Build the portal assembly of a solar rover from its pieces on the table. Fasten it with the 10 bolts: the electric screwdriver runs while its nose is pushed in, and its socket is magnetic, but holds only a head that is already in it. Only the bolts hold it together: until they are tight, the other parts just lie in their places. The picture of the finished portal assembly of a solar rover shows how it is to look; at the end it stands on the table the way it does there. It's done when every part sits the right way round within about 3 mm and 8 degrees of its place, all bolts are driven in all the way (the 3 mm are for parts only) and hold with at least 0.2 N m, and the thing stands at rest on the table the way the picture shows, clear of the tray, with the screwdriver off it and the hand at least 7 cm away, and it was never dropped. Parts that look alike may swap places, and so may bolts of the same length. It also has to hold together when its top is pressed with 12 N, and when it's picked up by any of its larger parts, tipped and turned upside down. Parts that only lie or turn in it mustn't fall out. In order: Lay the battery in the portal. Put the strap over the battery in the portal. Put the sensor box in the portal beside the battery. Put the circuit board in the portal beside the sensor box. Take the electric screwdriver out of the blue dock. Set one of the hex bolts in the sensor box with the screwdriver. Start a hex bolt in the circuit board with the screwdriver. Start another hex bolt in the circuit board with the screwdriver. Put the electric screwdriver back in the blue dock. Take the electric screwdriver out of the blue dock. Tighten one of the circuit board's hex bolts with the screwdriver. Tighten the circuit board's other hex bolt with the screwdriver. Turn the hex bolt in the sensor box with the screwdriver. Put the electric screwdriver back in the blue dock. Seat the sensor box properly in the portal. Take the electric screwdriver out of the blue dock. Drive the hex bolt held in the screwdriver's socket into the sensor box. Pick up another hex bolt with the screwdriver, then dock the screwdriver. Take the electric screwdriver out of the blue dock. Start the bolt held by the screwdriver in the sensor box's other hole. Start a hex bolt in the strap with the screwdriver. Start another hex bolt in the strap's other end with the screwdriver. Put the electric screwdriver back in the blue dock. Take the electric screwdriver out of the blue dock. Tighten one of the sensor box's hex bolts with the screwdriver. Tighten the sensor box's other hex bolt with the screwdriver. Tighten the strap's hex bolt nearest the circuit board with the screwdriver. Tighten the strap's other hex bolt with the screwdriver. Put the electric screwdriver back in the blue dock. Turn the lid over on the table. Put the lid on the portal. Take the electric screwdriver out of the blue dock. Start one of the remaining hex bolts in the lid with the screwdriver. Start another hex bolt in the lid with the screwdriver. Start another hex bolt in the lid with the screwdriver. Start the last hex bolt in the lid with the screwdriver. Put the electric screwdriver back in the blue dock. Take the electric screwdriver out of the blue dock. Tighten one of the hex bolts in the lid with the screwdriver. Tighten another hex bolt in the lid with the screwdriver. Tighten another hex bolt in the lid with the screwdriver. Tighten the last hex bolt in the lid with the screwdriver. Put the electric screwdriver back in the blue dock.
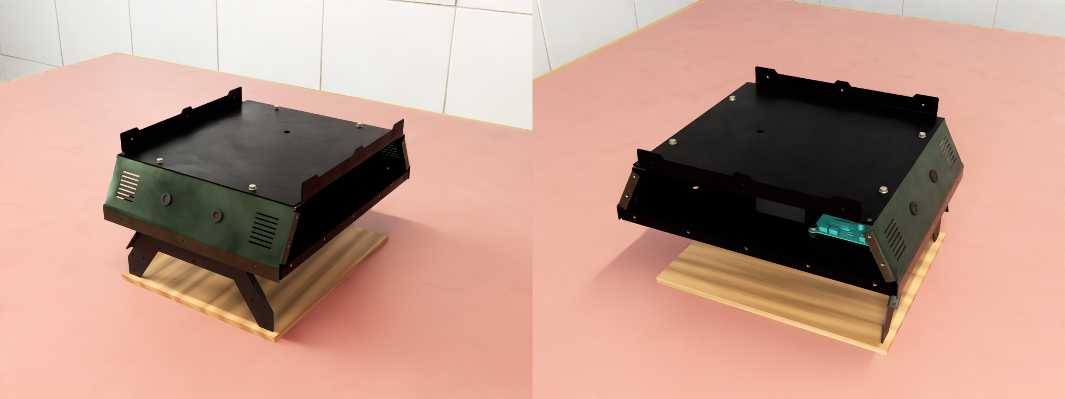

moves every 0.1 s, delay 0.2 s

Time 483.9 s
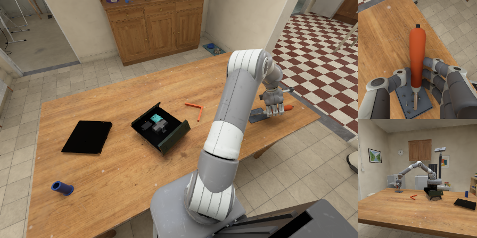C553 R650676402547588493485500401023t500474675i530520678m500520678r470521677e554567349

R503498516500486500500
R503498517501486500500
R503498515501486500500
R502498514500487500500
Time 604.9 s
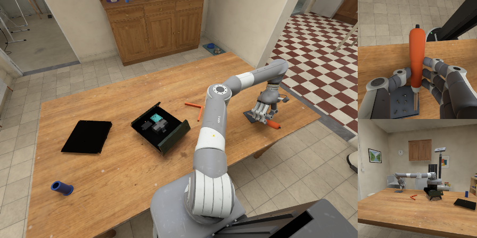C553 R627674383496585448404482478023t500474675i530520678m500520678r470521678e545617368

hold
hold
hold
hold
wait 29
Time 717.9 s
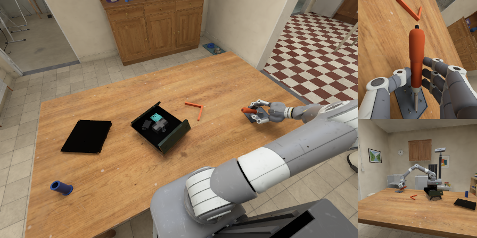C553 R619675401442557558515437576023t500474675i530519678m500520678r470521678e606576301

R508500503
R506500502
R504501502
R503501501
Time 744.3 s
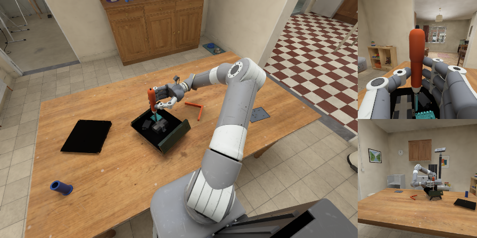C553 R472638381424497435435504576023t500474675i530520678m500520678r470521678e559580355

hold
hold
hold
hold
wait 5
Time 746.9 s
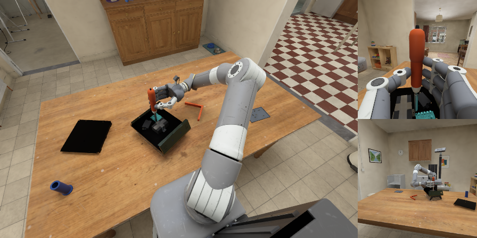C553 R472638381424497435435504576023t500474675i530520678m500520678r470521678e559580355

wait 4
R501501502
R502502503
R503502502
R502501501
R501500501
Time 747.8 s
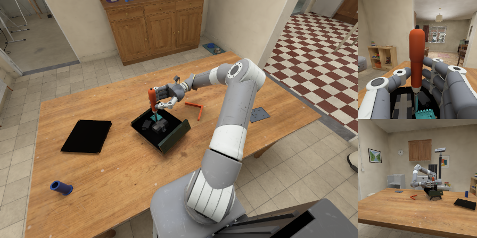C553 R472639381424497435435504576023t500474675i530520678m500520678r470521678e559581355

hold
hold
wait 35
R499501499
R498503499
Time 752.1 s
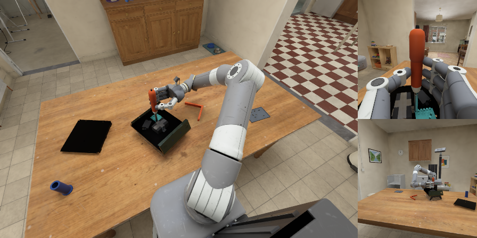C553 R472640382424497435435504576023t500474675i530520678m500520678r470521678e559582355

hold
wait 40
R500500500
R500502500
R500503500
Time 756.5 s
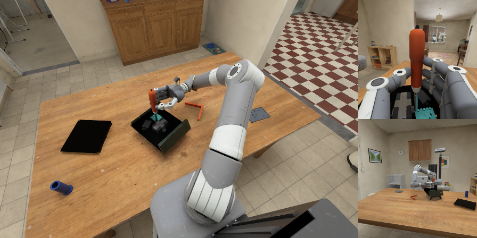C553 R472641382424497435435504576023t500474675i530520678m500520678r470521678e559582356

R500502500
R500502500
R501502499
hold
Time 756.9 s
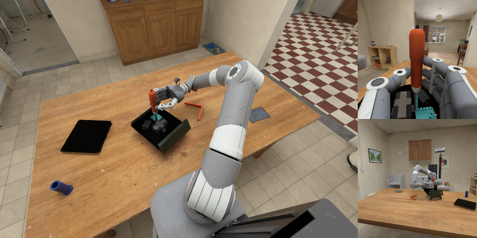C553 R472642382424497435435504576023t500474675i530520678m500520678r470521678e559583356

hold
hold
hold
hold
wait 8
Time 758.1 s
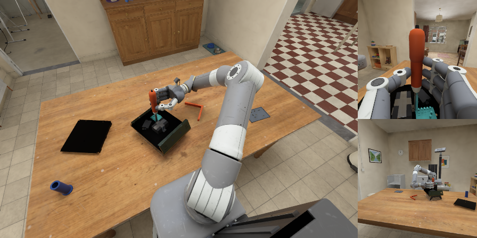C553 R472642382424496435435504576023t500474675i530519678m500520678r470521678e559583356

hold
hold
hold
hold
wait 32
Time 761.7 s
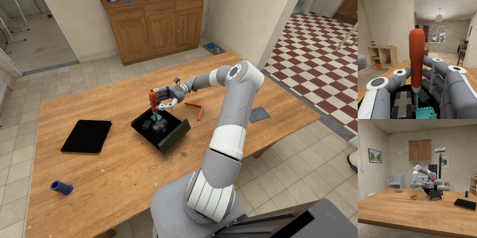C553 R472642382424496435435504576023t500474675i530519678m500520678r470521678e559583356

hold
hold
R500502500
R500503500
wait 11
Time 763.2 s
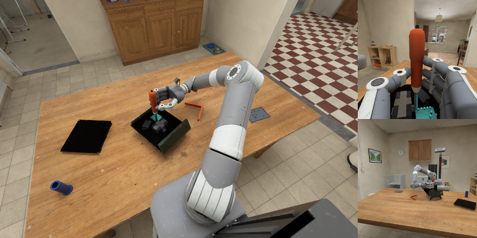C553 R472642382424496435435504576023t500474675i530520678m500520678r470521678e559584356

hold
hold
hold
hold
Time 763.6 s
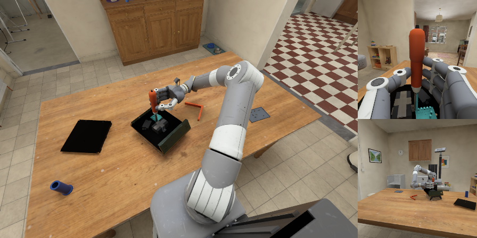C553 R472642382424496435435504576023t500474675i530520678m500520678r470521678e559584356

hold
hold
hold
hold
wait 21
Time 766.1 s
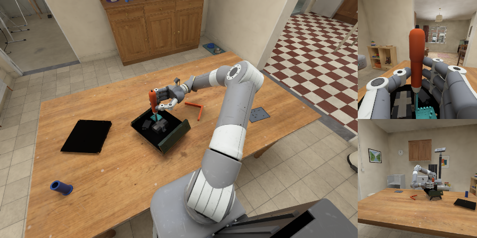C553 R472642382424496435435504576023t500474675i530520678m500520678r470521678e559584356

hold
hold
hold
hold
hold
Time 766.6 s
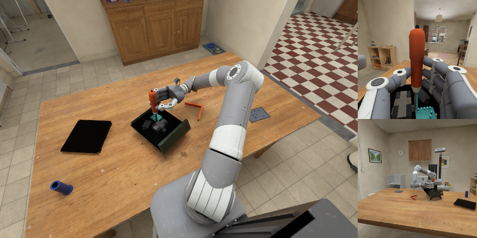C553 R472642382424496435435504576023t500474675i530520678m500520678r470521678e559584356

hold
hold
R500500499
R500497499
R500494500
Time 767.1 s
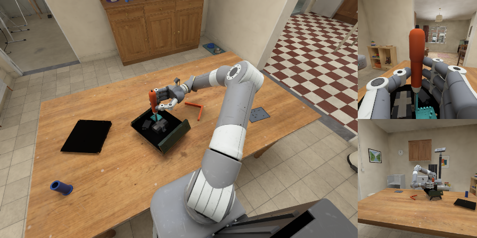C553 R472642382424496435435504576023t500474675i530520678m500520678r470521678e559584356

R500490500
R501488500
R500488500
R499491501
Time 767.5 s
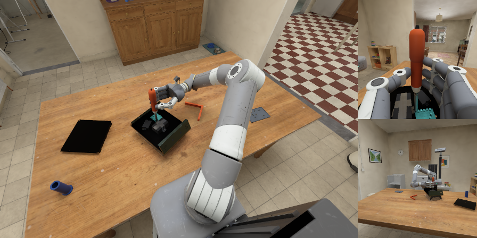C553 R472639382424497435435504576023t500474675i530520678m500520678r470521678e559582355

hold
R500499500
hold
hold
hold
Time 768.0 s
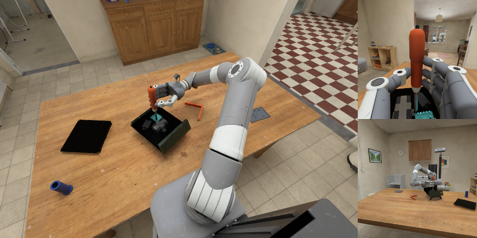C553 R472636382424497435435504576023t500474675i530520678m500520678r470521678e559580354

hold
hold
hold
hold
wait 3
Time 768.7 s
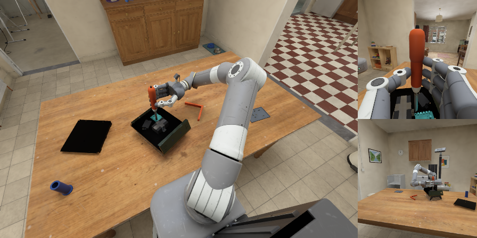C553 R472636382424497435435504576023t500474675i530520678m500520678r470521678e559580354

hold
hold
hold
hold
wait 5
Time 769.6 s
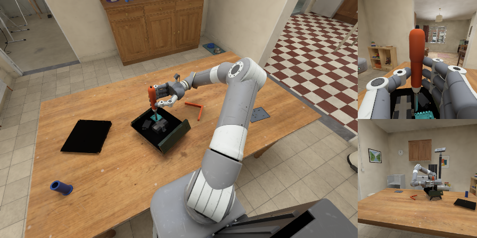C553 R472636382424497435435504576023t500474675i530520678m500520678r470521678e559580354

hold
hold
hold
hold
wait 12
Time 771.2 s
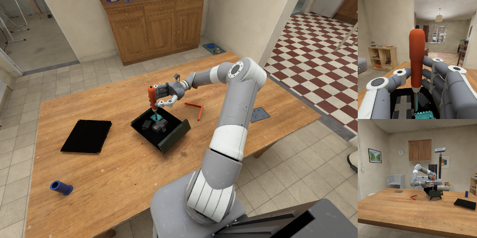C553 R472636382424497435435504576023t500474675i530520678m500520678r470521678e559580354

hold
hold
hold
hold
hold
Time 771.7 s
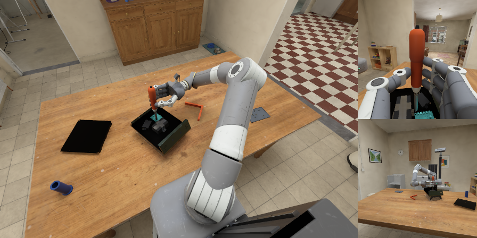C553 R472636382424497435435504576023t500474675i530520678m500520678r470521678e559580354

hold
hold
hold
hold
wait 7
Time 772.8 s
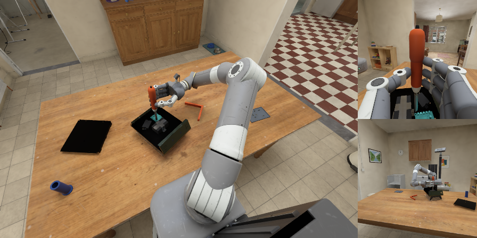C553 R472636382424497435435504576023t500474675i530520678m500520678r470521678e559580354

hold
hold
hold
hold
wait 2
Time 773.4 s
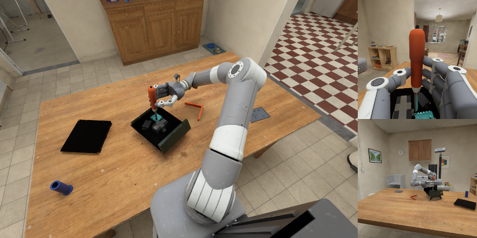C553 R472636382424497435435504576023t500474675i530520678m500520678r470521678e559580354

hold
hold
hold
hold
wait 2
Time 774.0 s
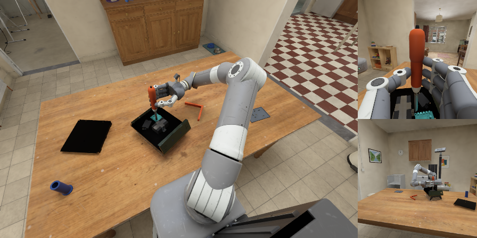C553 R472636382424497435435504576023t500474675i530520678m500520678r470521678e559580354

hold
hold
hold
hold
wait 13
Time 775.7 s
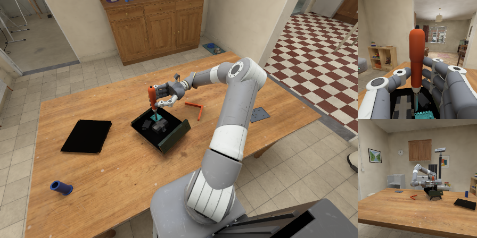C553 R472636382424497435435504576023t500474675i530520678m500520678r470521678e559580354

hold
hold
hold
hold
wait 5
